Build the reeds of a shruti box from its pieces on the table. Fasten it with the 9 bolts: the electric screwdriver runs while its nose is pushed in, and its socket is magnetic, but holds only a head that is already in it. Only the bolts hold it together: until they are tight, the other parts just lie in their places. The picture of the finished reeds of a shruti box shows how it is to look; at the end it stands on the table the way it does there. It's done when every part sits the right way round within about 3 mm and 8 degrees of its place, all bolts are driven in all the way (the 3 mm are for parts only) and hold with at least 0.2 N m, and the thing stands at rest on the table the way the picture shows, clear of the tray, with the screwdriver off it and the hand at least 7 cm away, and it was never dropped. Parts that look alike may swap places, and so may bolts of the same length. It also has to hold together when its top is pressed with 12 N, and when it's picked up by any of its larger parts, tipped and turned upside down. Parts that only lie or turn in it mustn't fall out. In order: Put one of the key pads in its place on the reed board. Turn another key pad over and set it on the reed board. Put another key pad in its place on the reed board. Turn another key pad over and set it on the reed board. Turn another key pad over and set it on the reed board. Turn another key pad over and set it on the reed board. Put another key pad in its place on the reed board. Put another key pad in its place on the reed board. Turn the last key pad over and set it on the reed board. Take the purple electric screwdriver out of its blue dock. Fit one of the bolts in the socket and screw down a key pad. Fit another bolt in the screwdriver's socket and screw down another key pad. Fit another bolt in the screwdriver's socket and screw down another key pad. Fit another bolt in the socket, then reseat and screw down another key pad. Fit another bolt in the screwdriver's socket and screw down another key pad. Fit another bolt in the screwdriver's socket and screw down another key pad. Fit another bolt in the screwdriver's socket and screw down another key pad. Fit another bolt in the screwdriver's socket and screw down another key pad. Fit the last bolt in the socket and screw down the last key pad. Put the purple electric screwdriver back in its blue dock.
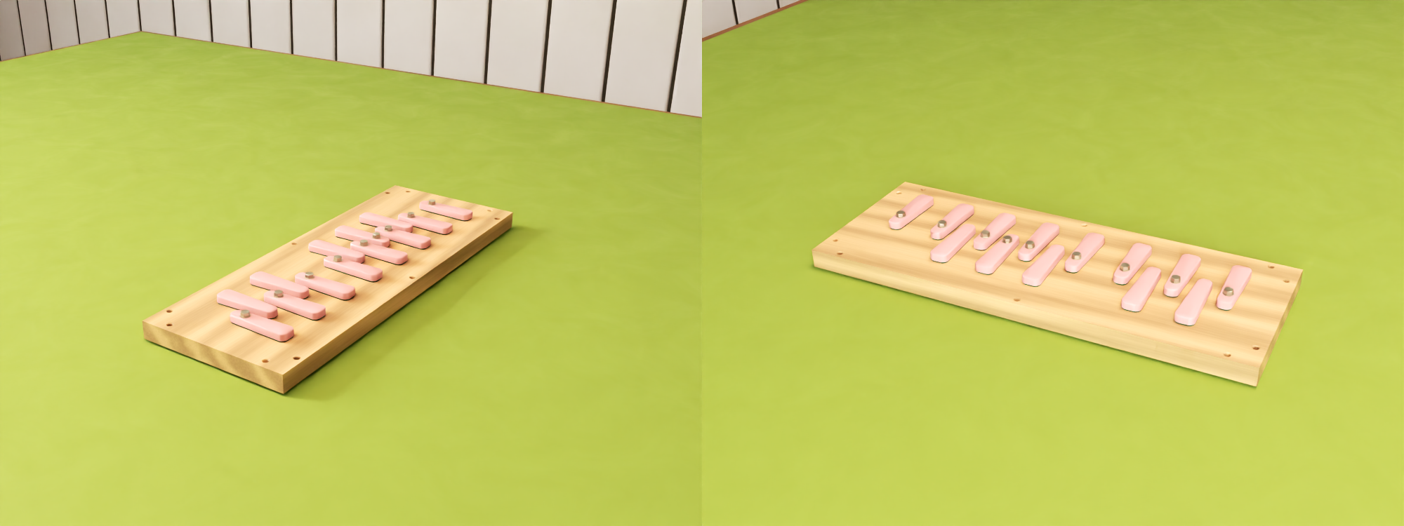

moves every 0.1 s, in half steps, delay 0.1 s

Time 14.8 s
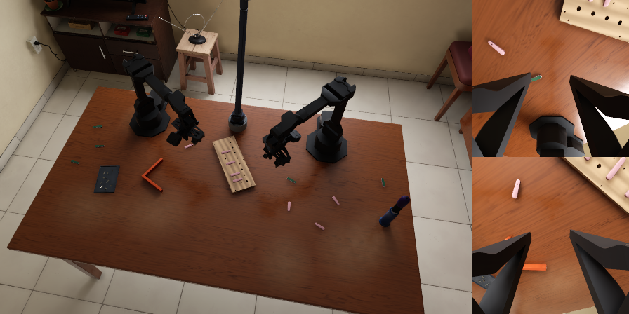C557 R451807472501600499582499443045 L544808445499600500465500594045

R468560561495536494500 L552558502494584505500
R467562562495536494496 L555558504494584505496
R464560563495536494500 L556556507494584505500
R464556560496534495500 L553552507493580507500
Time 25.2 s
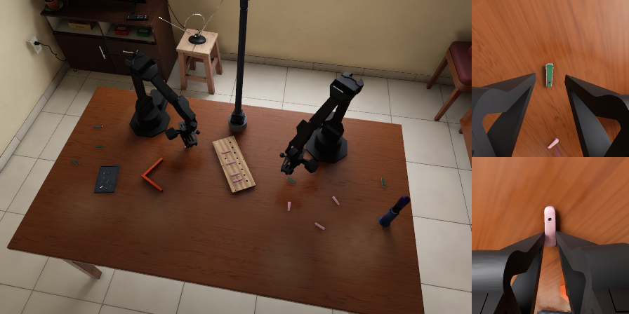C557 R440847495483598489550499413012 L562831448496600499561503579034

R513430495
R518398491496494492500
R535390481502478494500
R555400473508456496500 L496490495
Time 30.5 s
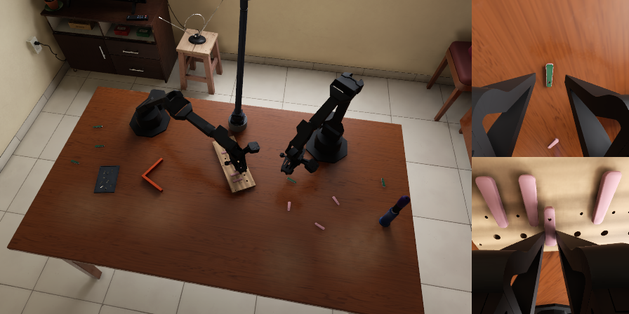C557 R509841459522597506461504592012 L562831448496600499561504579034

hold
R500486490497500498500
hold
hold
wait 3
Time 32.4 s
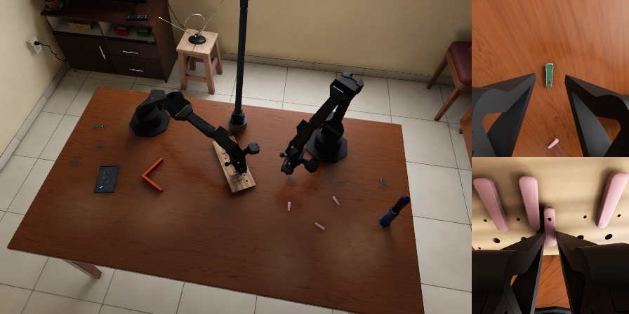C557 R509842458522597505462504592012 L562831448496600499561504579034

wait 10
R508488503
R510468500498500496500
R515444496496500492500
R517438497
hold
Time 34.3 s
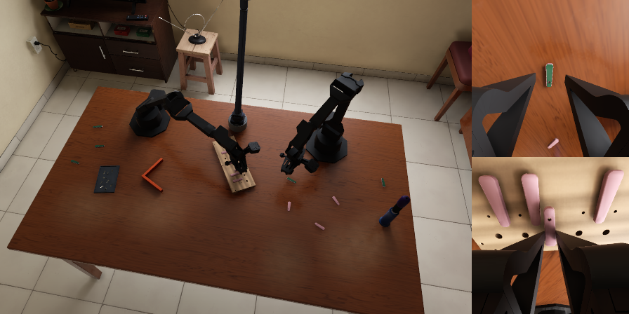C557 R510842459522597506461503592012 L562831448496600499561504579034

hold
R506478499498500496500
R508478498
hold
hold
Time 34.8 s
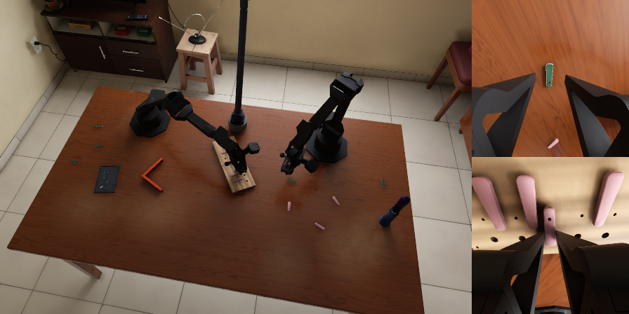C557 R509842459522597506461503592012 L562831448496600499561504579034

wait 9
R508480498
hold
R510482500
R509484501
R509488501
R509490501
R508490503
R508490503
hold
hold
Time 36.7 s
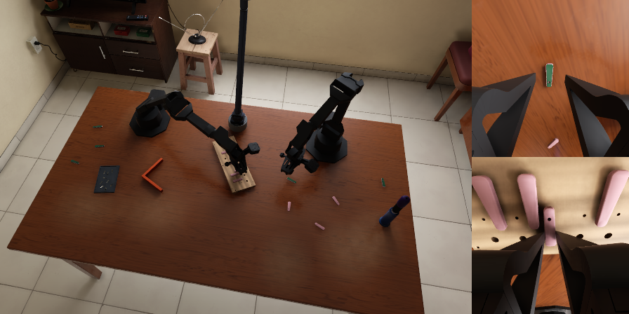C557 R510842459523597505461504592012 L562831448496600499561504579034

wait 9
R507490505499500497514
R507490505499500497512
hold
hold
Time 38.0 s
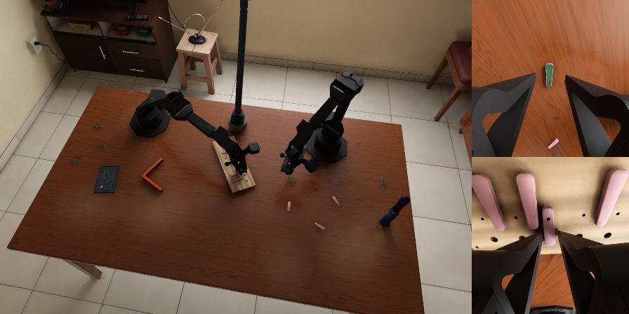C557 R510842459522597506461503592023 L562831448496600499561504579034

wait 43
R507478500 L497496493498500503503
R511452495496500495500 L507514490499500502500
R506430495495500494504 L517534482501500498491
R497416498495502494500 L529556476502498497500
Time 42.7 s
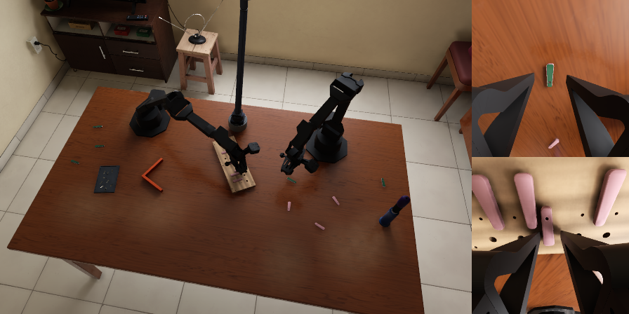C557 R509842459522597506461503592024 L563832448496600498562504579036

R483410503 L533562474499496497494
R478404507 L530556477498496499500
R475414507 L524544480
R482426505496500492500 L516528487500498500500
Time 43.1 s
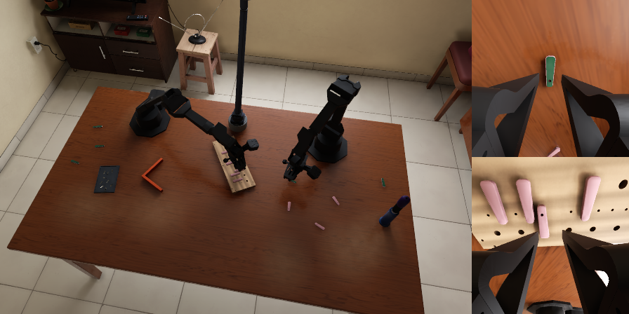C557 R507835461521597506461503592027 L567842445498600499560502580026

R488434499496500492503 L510516490
R491442496
R493448495496502492495
hold
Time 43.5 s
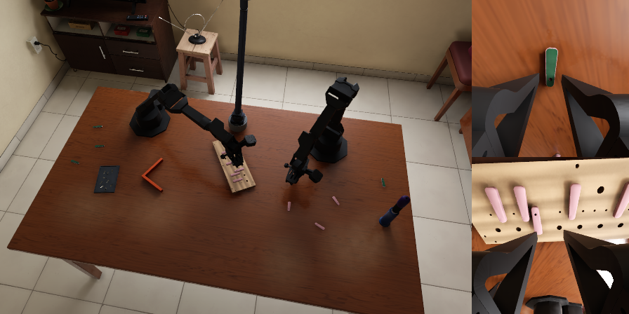C557 R505832462521597506461502592030 L569845443498600499560502580026

hold
hold
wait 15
L499500497
L498502499
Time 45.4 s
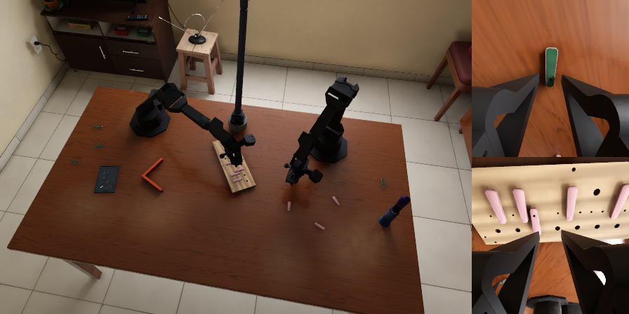C557 R504831462521597507461502592025 L569845443498600499560502580026

L498506499
L497510501
L496510502
hold
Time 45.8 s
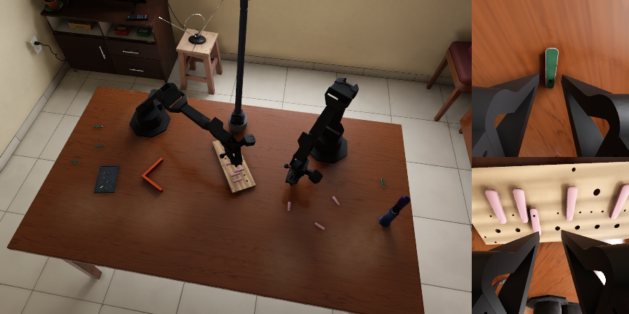C557 R504831462521597507461502592025 L569846443498600499560502580026

hold
hold
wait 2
L496498499499500502474
hold
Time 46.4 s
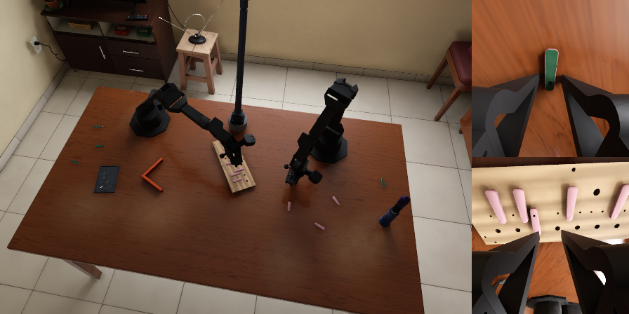C557 R504831462521597507461502592025 L569847444498600499560502580025

hold
hold
hold
hold
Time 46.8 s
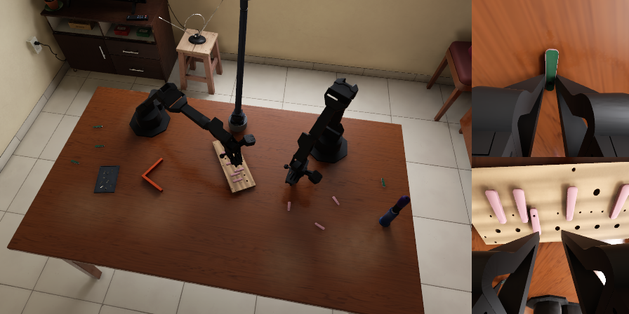C557 R504831462521597507461502592025 L569847443498600499560502580010

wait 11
R504452491 L496494499
R505438489 L492478494498500503500
R505418486494502491500 L488456489495500504500
R504386491499502487500 L487422487494500505500
R497368498508504481500 L486390485
R484382513528506470500 L485366490495500507500
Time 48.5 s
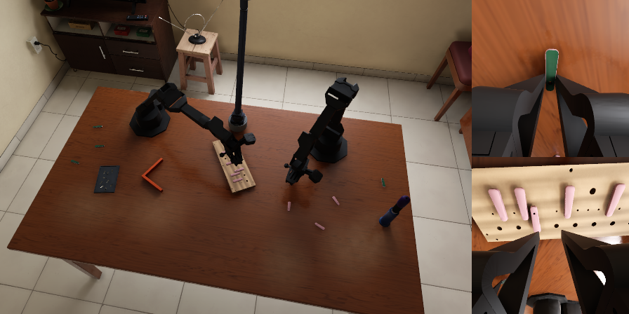C557 R504826463521597508461500592025 L569842443498600499560502580010

R473412525546510461500 L480358498500500510500
R465438529557514452500 L451380518514498519500
R464450528562520448500 L421412538527496531500
R470440518559530443500 L390446553538492540500
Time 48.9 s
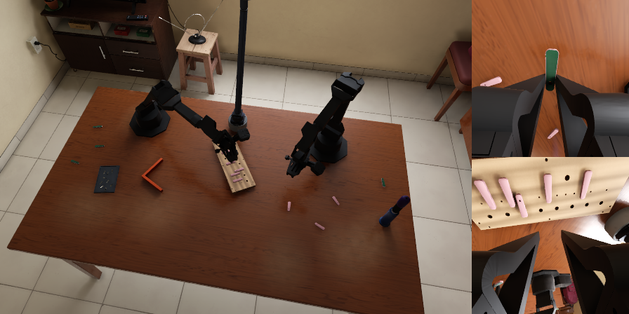C557 R500819467538587531464483592025 L565824445494600504559501581010

R473426508555536441500 L369466563545490548500
R473418494549544439500 L361476565548486550500
R469414478546550440500 L356474561550482551500
R464412461541558441500 L354466550551476552500
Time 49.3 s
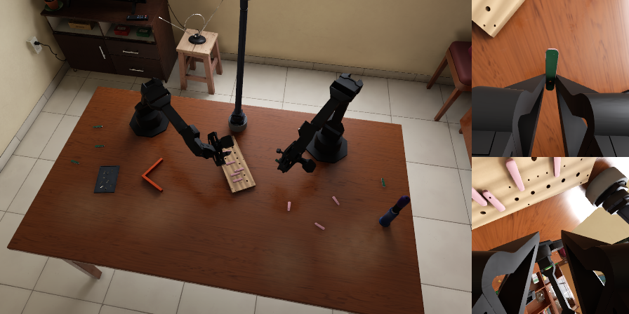C557 R495813469566559546473462589025 L547820455470592527554493584010

R456414443538562441500 L351456541551474552500
R444418430533568445500 L350446531553470553500
R431426421531572448500 L349436522555466555500
R418434414527576453500 L352432507556462553500
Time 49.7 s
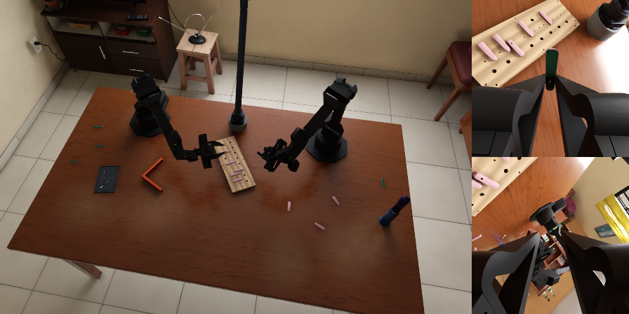C557 R488805461592528529489448585025 L525816462443569545544480587010

R410442412524576458500 L356432493555458550500
R417452419518570466500 L364434475555454547500
R434462430514558473500 L374438462554452545500
R471474451510538482500 L385444448554450542500
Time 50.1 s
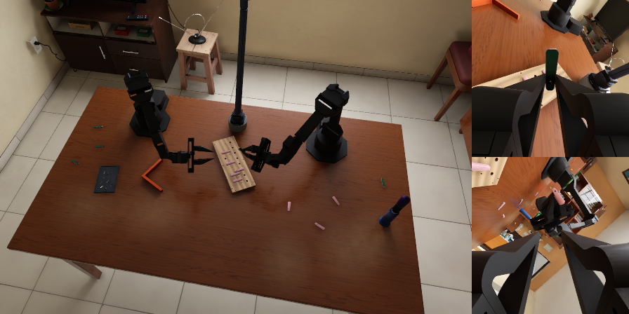C557 R475801448600507493510436576025 L504808461419537545531462587010

R504480469 L398452437552448538500
R519482484500508493500 L414460434545452533500
R523484494 L433468439537458528500
L452474450529468522500
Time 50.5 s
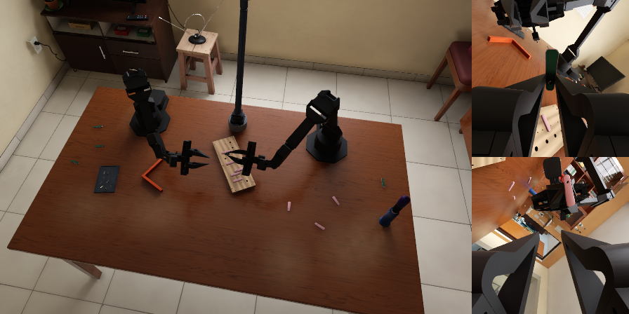C557 R474801443598503481516431571025 L489804452405511528517442580010

L466478462520476516500
L478478472512484511500
L484478481506490509500
hold
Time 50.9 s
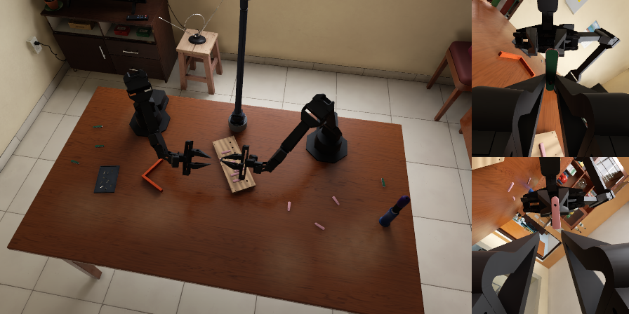C557 R475801443598503481516431571025 L485804447401503516510434574010

hold
hold
hold
hold
hold
L494474501
L497472501
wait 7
R507480497
hold
hold
hold
R509480497
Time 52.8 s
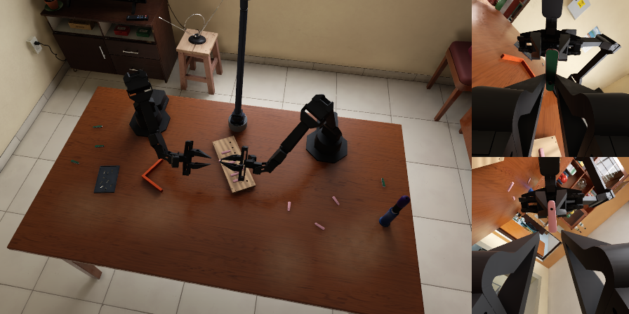C557 R475801443598503481516431571025 L485804446401502514509433573010

R519482496
R531482497498498496500
R538480497
R541478497
R535478495496498495500
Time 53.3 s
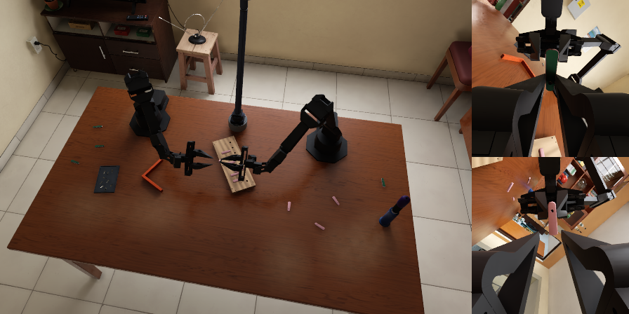C557 R479801443598503481515431571025 L485804446401502514509433573010

R528478495
hold
hold
hold
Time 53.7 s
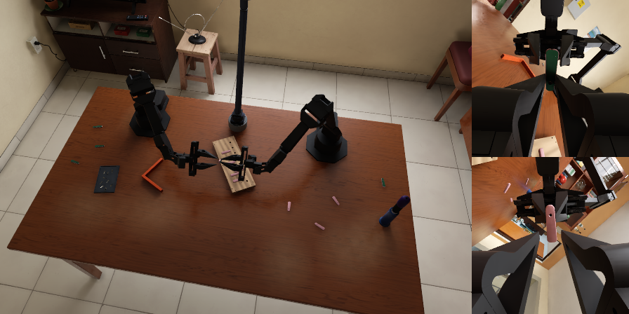C557 R482801443598502482515431571025 L485804446401502514509433573010

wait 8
R508478496
R511478495
R515476496
R519476496
R521476498
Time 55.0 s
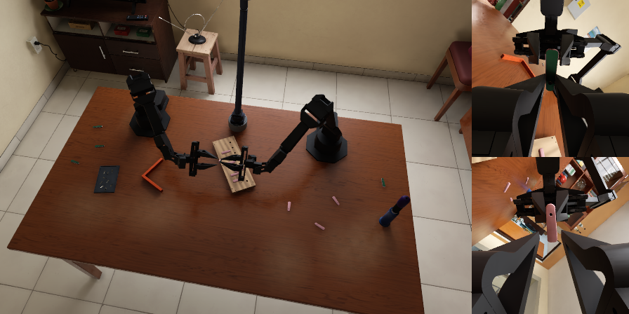C557 R482801442598502482515431571025 L485804446401502514509433573010

R521478498
R517478497
hold
R509478497
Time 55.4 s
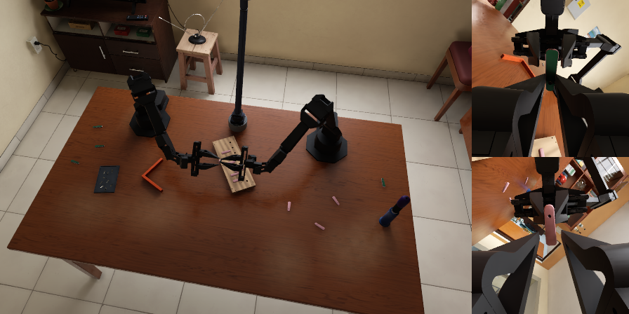C557 R484801442598503482515431571025 L485804446401502514509433573010

hold
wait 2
R508478498495500497474
hold
hold
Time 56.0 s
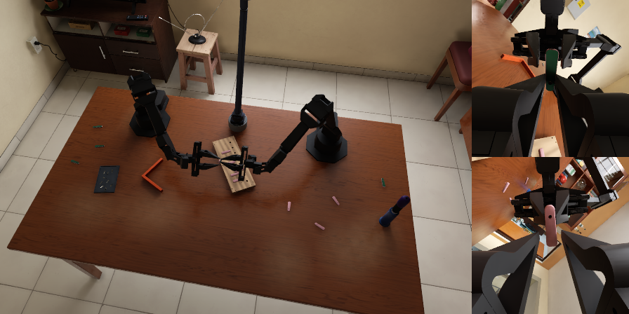C557 R485801442598503482515431571016 L485804446401502514509433573010

hold
hold
hold
R506478499
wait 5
L498472503497502508518
hold
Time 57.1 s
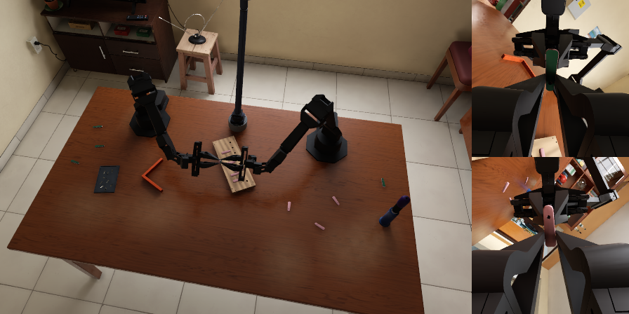C557 R485801442598503482515431571011 L485804445401502514509433573012

hold
L497474501
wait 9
R497476501 L504474498
R482470505492500497500 L519470496
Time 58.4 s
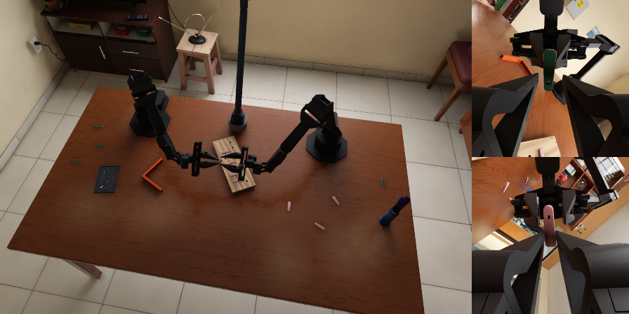C557 R485801442598503482515431571011 L485803446401502515510433573028

R465468515491496499500 L543472493491502506500
R450468531490488500500 L573474492483506503500
R465474547487472505500 L583476496466514501500
R515490566484452513500 L572484508443524498500
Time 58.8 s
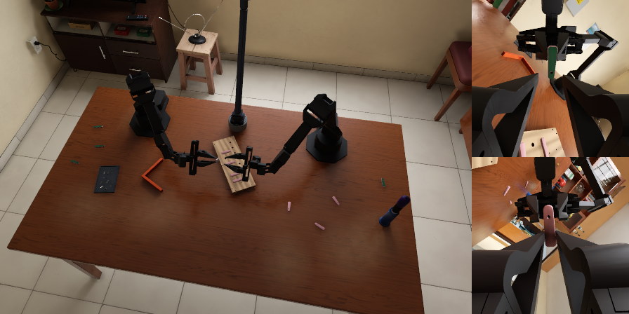C557 R480801446599505488512433573011 L493805445402504518511437577028

R563506585480434522500 L554496520427534493504
R591516597475424529500 L544508528419542491500
R594530603473420535500 L543516525417546489500
R579536600468422539500 L547516513416548488500
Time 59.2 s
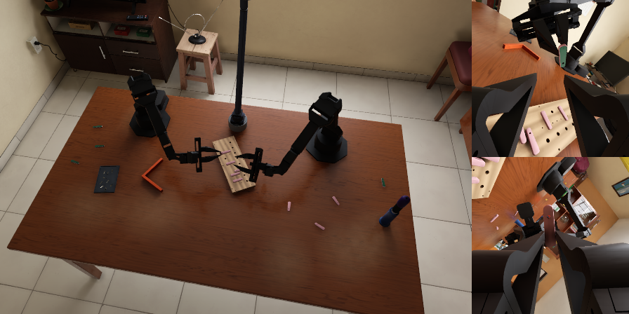C557 R490805460595520523494440580012 L501810449408521533526468591032

R561542588465428544500 L554518503416548488500
R547546573461434546500 L561520493416548488500
R538550558457438548500 L567524483419550488500
R531550543453442550500 L573526472419552488500
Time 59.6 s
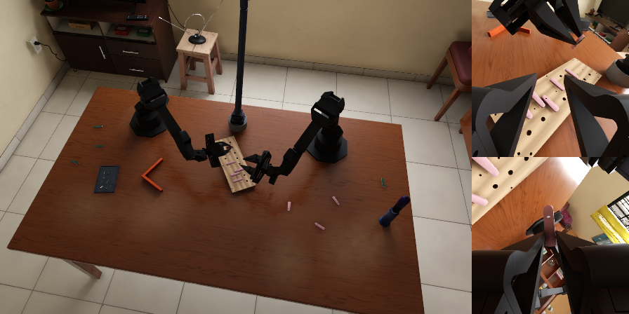C557 R498815472572549549478450584011 L511818451422546543550503587032

R528550526449448553500 L578526461420554486500
R526546508444454554500 L581524449421554484500
R527538492438462552500 L586520438423556481500
R529528479432468550500 L591516424424556479500
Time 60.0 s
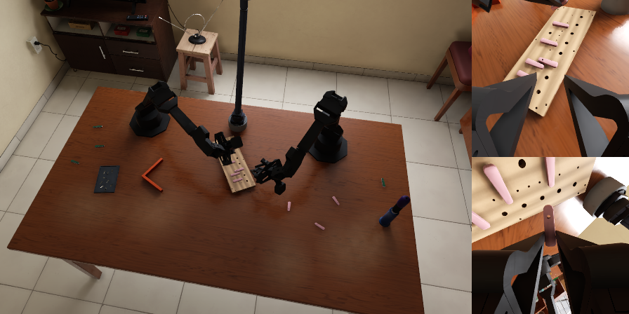C557 R501826476538580546468464588012 L524827445442571540575527561032

R533512467427476547500 L597510416427558476504
R537496457423482542500 L601500409428560475500
R537494457429488533500 L605490404430560471500
R529510464443494524500 L604478394432560468500
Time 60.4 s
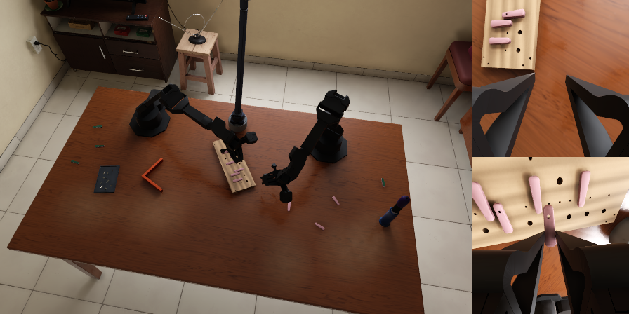C557 R505830471511598515464490593012 L540832434466590526593529521036

R523524474458496515500 L600472394438556467500
R515528481 L590466401446550470500
R512518486 L574462417457540475503
R510508492 L554462435465530481500
